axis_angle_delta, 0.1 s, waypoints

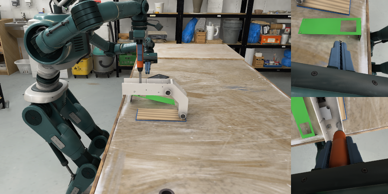R 425 -147 298, 1 0 -100, 0 -100 0, 29. L 449 161 137, -1 -78 -63, -100 5 -5, 2. Base. Camera 487 -1218 560, -3 92 -39, 100 4 0

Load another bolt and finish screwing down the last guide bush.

right position: 0.1 0.0 -0.3; rotation: 0.52 0.85 -0.04 0.2; gripper: 0.0
left position: -0.4 -7.7 1.5; rotation: -0.99 0.14 0.10 13.9; gripper: 0.0
base: 0.0 0.0 0.0
